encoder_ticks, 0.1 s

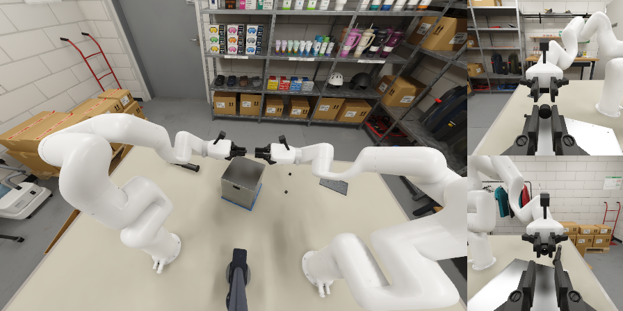R joints 101 -41 -87 141 72 50 -137, 442 -59 1041, 0 100 0, 100 0 0, 26. L joints -71 12 82 139 90 74 -142, 441 37 1041, 0 -100 0, -100 0 0, 16. Camera -81 9 1568, 68 8 -73, 11 -99 0
3195,1586,1057,3649,2870,2621,487,26,1236,2186,2981,3630,3078,2891,434,16

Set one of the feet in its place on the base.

3199,1586,1059,3650,2877,2615,484,25,1235,2185,2982,3630,3078,2892,434,9
